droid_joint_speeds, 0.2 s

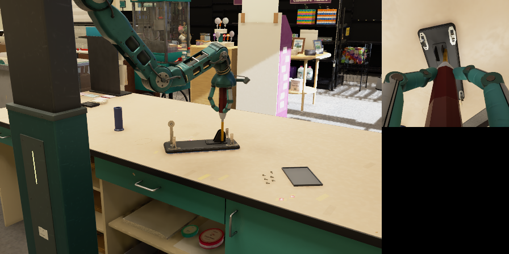R joints 22 31 83 19 -79 156, 571 -153 169, -2 4 -100, -100 -10 1, 24, tips 0 -21 151, 18 11 151, -16 9 151. Torso joints 728. Base. Camera -717 -969 543, 76 58 -28, 60 -80 -1

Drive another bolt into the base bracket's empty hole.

[0.00, -0.01, 0.07, 0.00, -0.06, 0.02, 0.94, 0.000, 0.000, 0.000, 0.000, 0.000, 0.000, 0.000, 0.000, 0.000, 0.000, 0.000, 0.000, 0.00]
